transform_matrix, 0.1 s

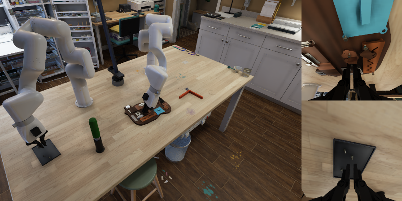R 295 -673 53, 19 6 -98, -29 96 0, 8. L 448 -73 50, -12 -38 -92, 96 -28 -1, 6. Camera 1099 -630 826, -57 53 -63, 66 75 2
right matrix: -0.937 -0.292 0.192 0.295 -0.287 0.956 0.058 -0.673 -0.201 -0.001 -0.980 0.053; gripper: 0.008
left matrix: 0.255 0.960 -0.118 0.448 0.881 -0.281 -0.382 -0.073 -0.399 -0.006 -0.917 0.050; gripper: 0.006

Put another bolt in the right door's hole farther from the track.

right gripper: 0.009
left matrix: 0.258 0.960 -0.110 0.448 0.880 -0.280 -0.382 -0.073 -0.398 0.002 -0.918 0.049; gripper: 0.000
